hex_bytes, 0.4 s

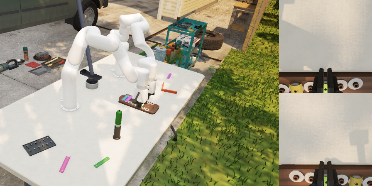R 117 967 1520, 0 100 0, -91 0 42, 5. L 178 967 1654, 0 100 0, 90 0 -43, 6. Camera 1010, 6 49 87, 99 -12 0

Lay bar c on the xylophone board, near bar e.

8608027047FE8077FBAC28637FE6FF800800800AC6
